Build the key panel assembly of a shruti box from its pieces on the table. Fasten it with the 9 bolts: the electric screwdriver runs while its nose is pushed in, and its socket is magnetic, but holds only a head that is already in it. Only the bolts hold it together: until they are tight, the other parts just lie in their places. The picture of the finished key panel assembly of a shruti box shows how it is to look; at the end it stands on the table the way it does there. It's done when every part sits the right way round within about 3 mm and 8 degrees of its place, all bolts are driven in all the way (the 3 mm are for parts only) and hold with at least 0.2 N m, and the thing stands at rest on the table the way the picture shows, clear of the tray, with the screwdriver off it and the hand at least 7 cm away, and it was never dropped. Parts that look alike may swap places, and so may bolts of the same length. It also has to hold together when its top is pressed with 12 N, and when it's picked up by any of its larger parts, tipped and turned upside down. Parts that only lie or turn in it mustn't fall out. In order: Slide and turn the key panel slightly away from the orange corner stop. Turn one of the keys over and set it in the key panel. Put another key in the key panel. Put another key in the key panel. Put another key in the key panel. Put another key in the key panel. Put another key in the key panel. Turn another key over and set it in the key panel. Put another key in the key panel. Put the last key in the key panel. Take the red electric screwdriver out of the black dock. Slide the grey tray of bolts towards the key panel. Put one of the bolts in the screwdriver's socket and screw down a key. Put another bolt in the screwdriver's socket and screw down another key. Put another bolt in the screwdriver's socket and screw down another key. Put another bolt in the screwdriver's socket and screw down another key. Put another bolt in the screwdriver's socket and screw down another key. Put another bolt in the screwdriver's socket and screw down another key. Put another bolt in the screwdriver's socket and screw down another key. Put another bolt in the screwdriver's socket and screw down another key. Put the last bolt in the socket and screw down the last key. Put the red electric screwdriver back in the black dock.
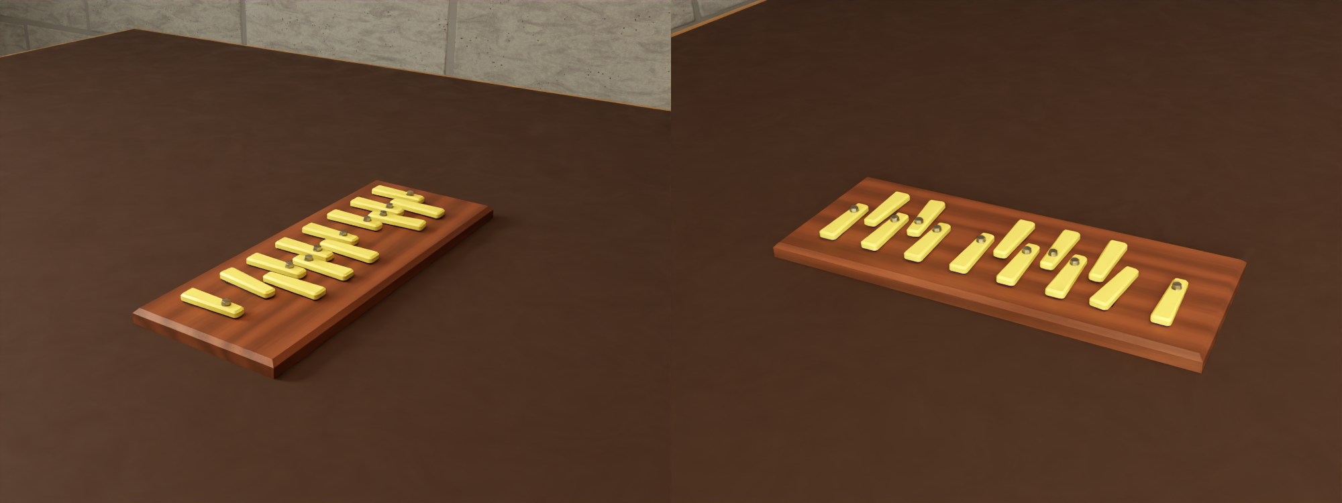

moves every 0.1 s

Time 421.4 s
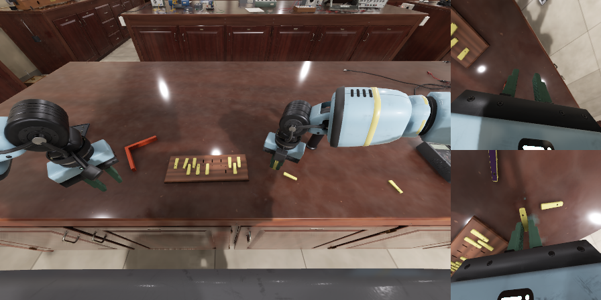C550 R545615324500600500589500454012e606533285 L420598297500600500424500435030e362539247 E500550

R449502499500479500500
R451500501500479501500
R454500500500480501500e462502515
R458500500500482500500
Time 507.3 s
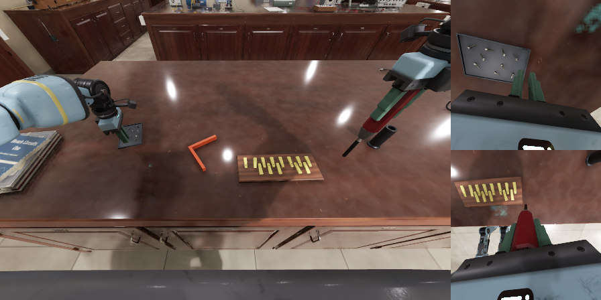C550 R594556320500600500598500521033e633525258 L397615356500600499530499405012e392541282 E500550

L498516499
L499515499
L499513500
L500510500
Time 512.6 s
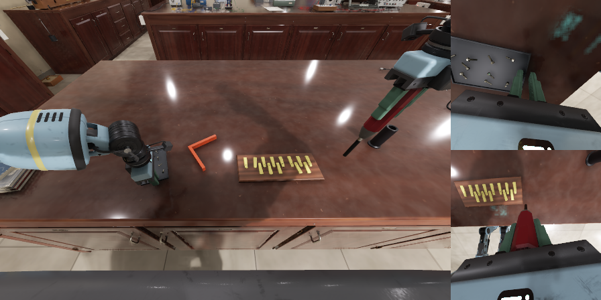C550 R594555320500600500598500521033e633525258 L438622313500600500530500405014e381535272 E500550

R489501501499499502500 L500489500
R480503502499499504500 L494483502
R472504504498499505500 L483482506
R463506506498498506500 L471484510500500500496
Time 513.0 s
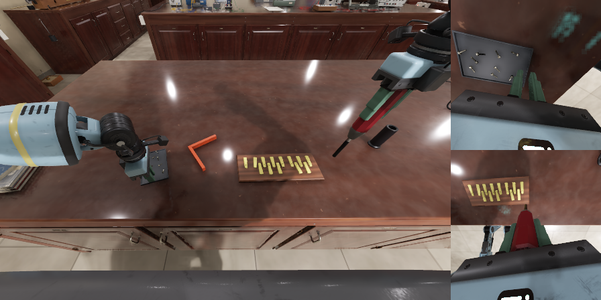C550 R586557321495600498597505522033e630525262 L435616314500600500530500405014e378532270 E500550

R456508507497498507500e485499519 L460488515e486495484
R451508508497497508500 L454491517
R449508508497497509500 L452493518
R448509508497498509500 L455494516
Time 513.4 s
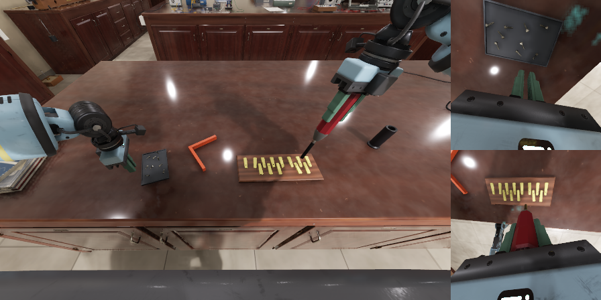C550 R566562325484598493595518525033e623526271 L417612321501600500530500405010e372532263 E500550

R448508508497498509500 L461494514
R449508508498497509500e476504521 L469496511
R449508507498497509500 L476497508
R449508507497498509500 L484498505
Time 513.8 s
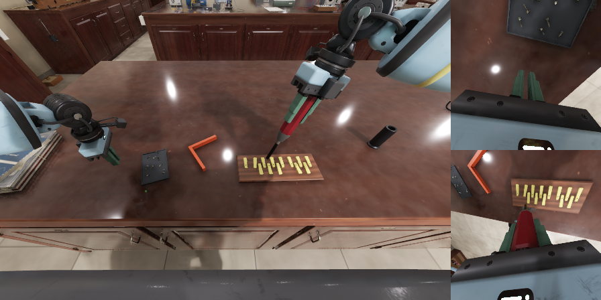C550 R543566328471595488591531528033e612529281 L402610326501600500530500405010e370533260 E500550

R449508507497498509500
R449507508498497509500 L499500501
R448507508498497509500
R448507508498498509500
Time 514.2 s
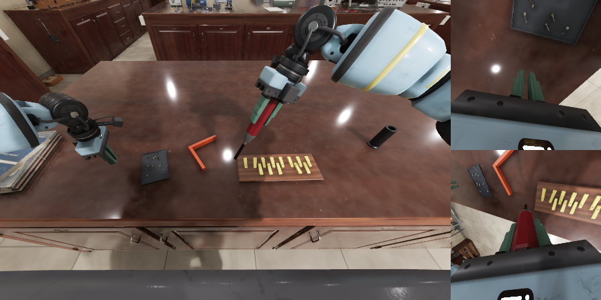C550 R521570331460590482585544530033e598534289 L401610327500600500530500405010e370533259 E500550

R450507508498498509500e467509513
R454506508498498509500
R459506506499498508500
R467506505499499506500
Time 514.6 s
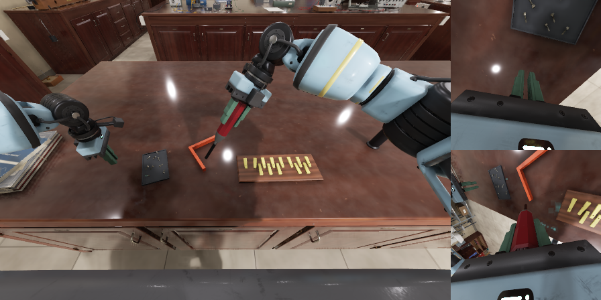C550 R500574334450584478578555530033e584539294 L401611327500600500530500405010e370534260 E500550

R476503504500499505500
R485501503500500504500
R493500501
hold
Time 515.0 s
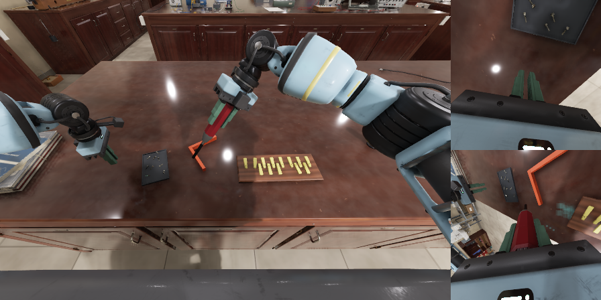C550 R493575335446581477575559530033e578541295 L401611327500600500530500405010e370534260 E500550

hold
hold
hold
B500496500
B500489500
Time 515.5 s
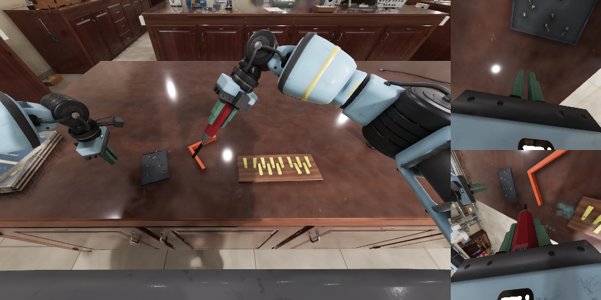C550 R493575335446581478575559530033e579541295 L401611327501600500530500405010e370534260 E500550

B500481500
B500474500
B500470500
B500470501
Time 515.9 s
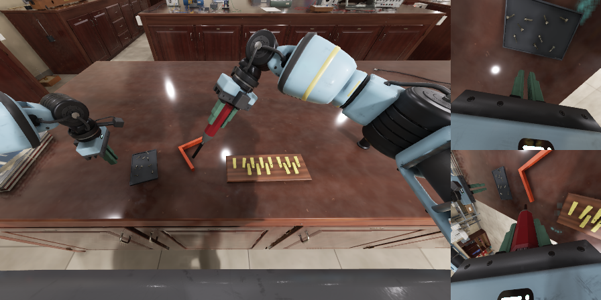C550 R493575336446581478575559530033e577541295 L401611327500600500530500405010e368534260 E500550

B500472501
B499477500
B499484500
B500492500
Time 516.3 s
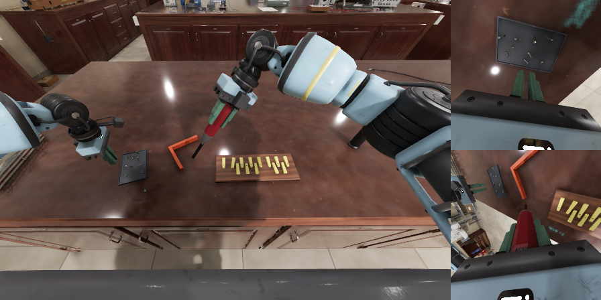C550 R493575335445581478575559530033e578541295 L400611327500600500530500405010e369534260 E500550

hold
hold
hold
hold
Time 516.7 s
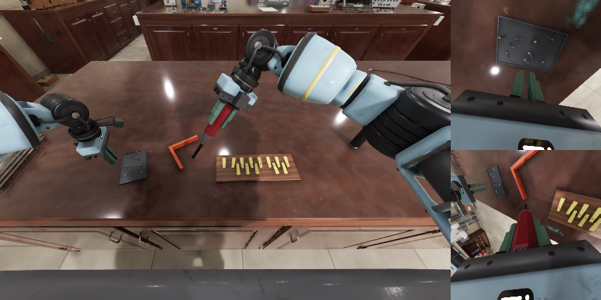C550 R493575335446581478575559530033e579541295 L401611327500600500530500405010e370534260 E500550

hold
hold
hold
hold
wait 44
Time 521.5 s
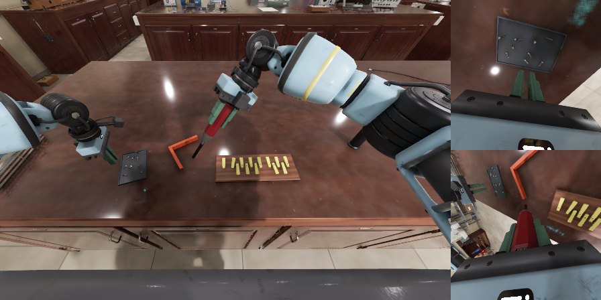C550 R493575335446581478575559530033e578541295 L401611327500600500530500405010e370534260 E500550

L500500500500500500506
R500496497 L500502503500499500500
R501493493 L500505508500498500496
R501490492 L499508512500497500500
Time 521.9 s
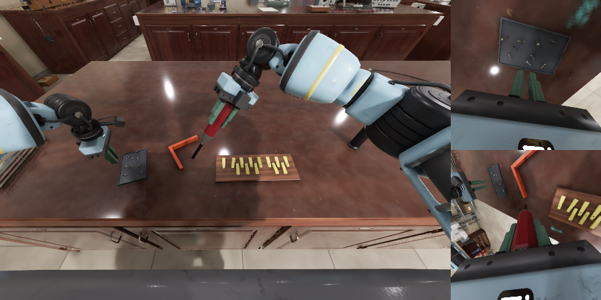C550 R493574334446581478575559530033e580540295 L401612328501600500532500405012e371534261 E500550

R501491492 L499510515500496500500
R500493494 L499511516500496500500
L499510516500497500500
L499509513501497500500
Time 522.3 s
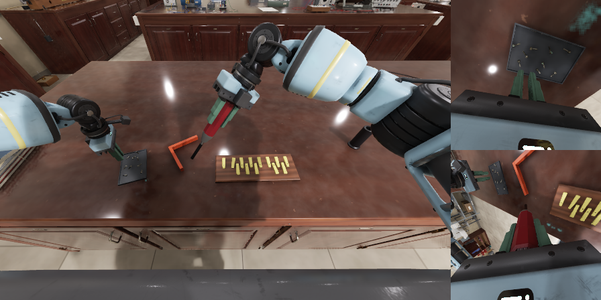C550 R493571332446581478575559530033e581539295 L400617336501600500537499407012e375536267 E500550

L499507511501497500500
L499506508
L500504507500499500500
L500503504
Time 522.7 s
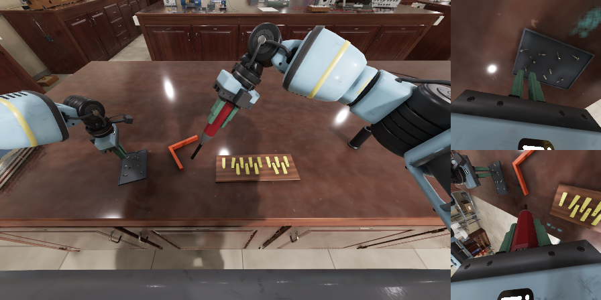C550 R493571332446581478575559530033e581539295 L400619339501600500540500408012e378538270 E500550

L500501501500499500500
hold
hold
hold
hold
L500500500
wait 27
L500502500500499501500
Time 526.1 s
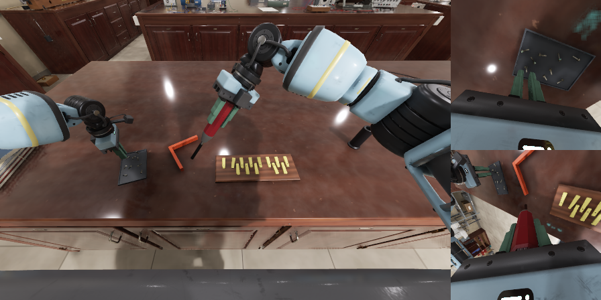C550 R493571332446581478575559530033e581539295 L400619339501600500540500408012e378539270 E500550

L500504500500497501500
L500506499500497500500
L499505499500497500500
L499505500
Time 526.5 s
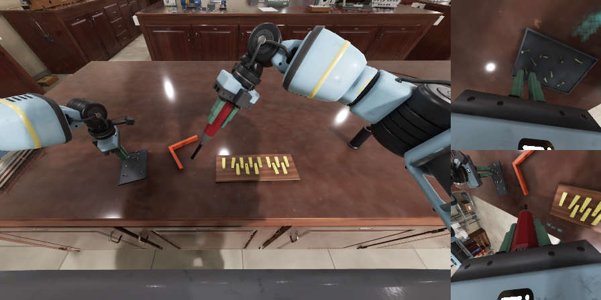C550 R493571332446581478575559530033e581539295 L400621339500600500543500410012e378539270 E500550

L500505500
L500505500
L500504500
L500504500
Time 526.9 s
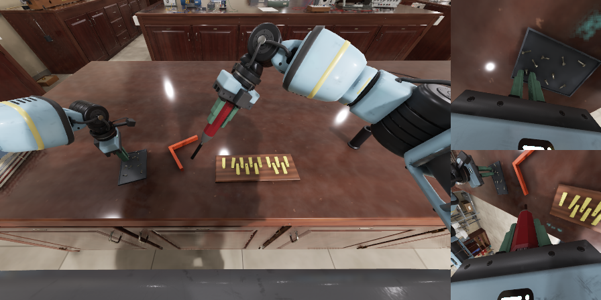C550 R493571332446581478575559530033e581539295 L400624339500600500545500410012e379540271 E500550

L500503500
L500500500
hold
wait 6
L500501500500500500488
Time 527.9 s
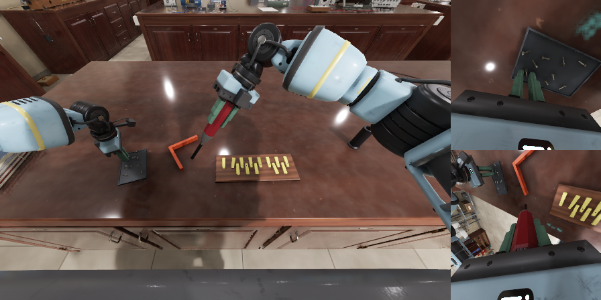C550 R493571332446581478575559530033e581539295 L400624339500600500544500410012e379541271 E500550

hold
hold
hold
hold
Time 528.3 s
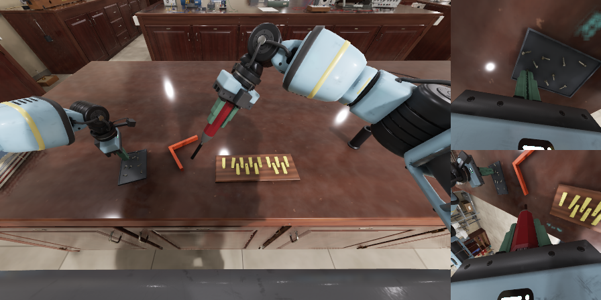C550 R493571332446581478575559530033e581539295 L400624339500600500544500410002e379541271 E500550

hold
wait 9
L500500500
L500494500
L501487499
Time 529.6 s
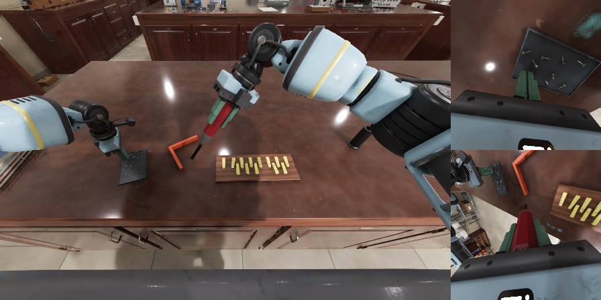C550 R493571332446581478575559530033e581539295 L400622339500600500544500410002e379540271 E500550

L509481497502501497500
L520481493503501493500
L535485490504501489500
L547491487505501486500
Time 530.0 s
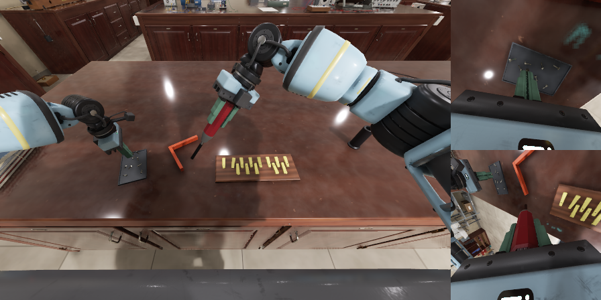C550 R493571332446581478575559530033e581539295 L411615336512599505543500410002e375538267 E500550

L552495485507501484500
L553497484507502483500e491504489
L551498485507502483500
L550498486507501483500
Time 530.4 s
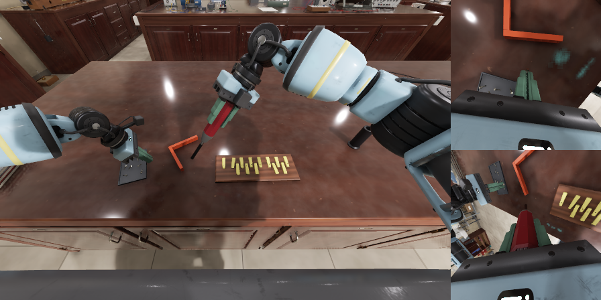C550 R493571332446581478575559530033e581539295 L433614330535593515541499409002e372540263 E500550

L546498487506501484500
L543497488506501486500
L539498489506501488500e500505500
L536497490506501488500
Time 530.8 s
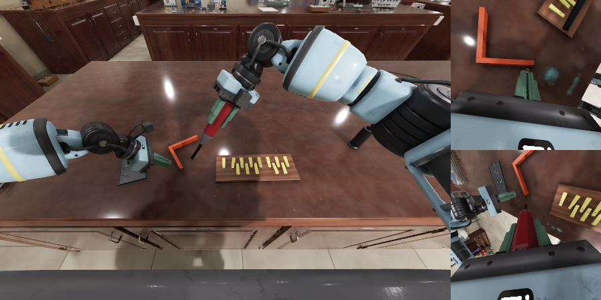C550 R493571332446581478575559530033e581539295 L451613325553582522539500408002e371543261 E500550

L533496492505501489500
L529496492504501491500
L526496493503501493500
L522495495503500494500
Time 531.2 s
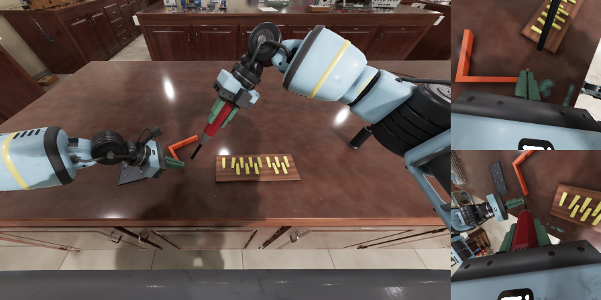C550 R493571332446581478575559530033e581539295 L464611322563574526538500408002e372545262 E500550

L517493497502500495500
L512492500501500497500
L509492501e504495505
L506493501
